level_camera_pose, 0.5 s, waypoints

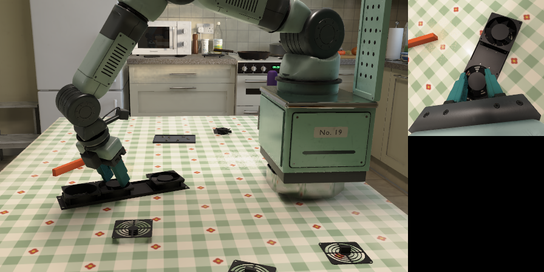R -207 359 966, 22 87 44, 87 3 -49, 40. Camera 400, 0 25 97, 100 -1 0
R448590492522587544587503451040

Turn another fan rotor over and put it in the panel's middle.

R448590491522587544587503451035
